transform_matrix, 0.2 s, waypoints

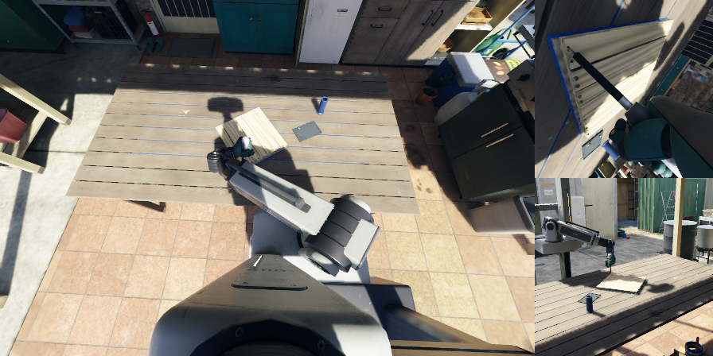R 451 239 131, 22 -92 -31, 87 33 -37, 0, tips 35 66 101, 18 32 74, 5 29 74, -8 26 68, -19 27 69. Base. Camera 9 174 884, 36 1 -93, 3 -100 0
matrix: -0.446 0.868 0.217 0.451 0.191 0.329 -0.925 0.239 -0.874 -0.371 -0.313 0.131; gripper: 0.000; thumb: 0.035 0.066 0.101; index: 0.018 0.032 0.074; middle: 0.005 0.029 0.074; ring: -0.008 0.026 0.068; little: -0.019 0.027 0.069
base: 0.000 0.000 0.000

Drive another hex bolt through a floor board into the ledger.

matrix: -0.447 0.868 0.217 0.451 0.195 0.331 -0.923 0.239 -0.873 -0.371 -0.317 0.131; thumb: 0.034 0.067 0.100; index: 0.020 0.032 0.074; ring: -0.009 0.027 0.056; little: -0.018 0.027 0.049
